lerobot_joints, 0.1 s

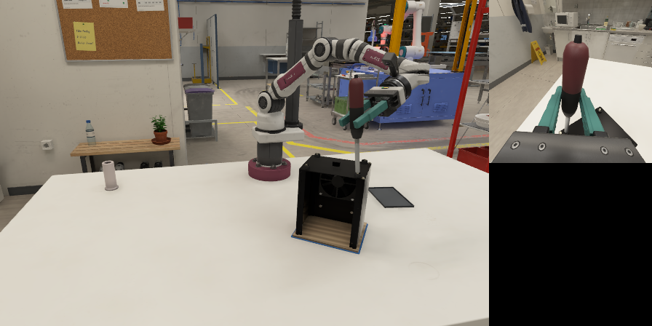R joints -28 46 61 -102 108 -100, 537 35 330, 35 -86 -37, -94 -34 -10, 31. Camera 1206 -345 497, -92 19 -34, 20 98 -1
{"j1.pos": -28.3, "j2.pos": 46.1, "j3.pos": 61.5, "j4.pos": -101.7, "j5.pos": 108.0, "j6.pos": -99.9, "grip.pos": 38}

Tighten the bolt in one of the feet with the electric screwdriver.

{"j1.pos": -28.3, "j2.pos": 46.3, "j3.pos": 61.5, "j4.pos": -101.7, "j5.pos": 108.1, "j6.pos": -99.8, "grip.pos": 0}
